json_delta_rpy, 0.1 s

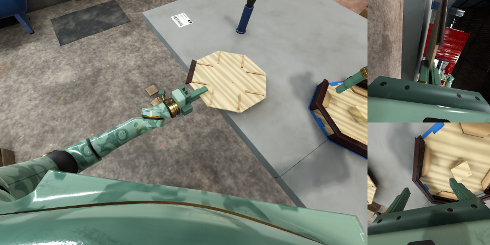R 520 -478 114, 1 9 -100, -4 -100 -9, 100. L 524 -17 32, 64 -77 0, 0 -1 100, 4. Base. Camera 170 8 491, 43 6 -90, 14 -99 0

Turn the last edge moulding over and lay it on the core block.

{"left": {"position": {"x": 0.0, "y": -0.5, "z": 14.6}, "grip": 0.00}}
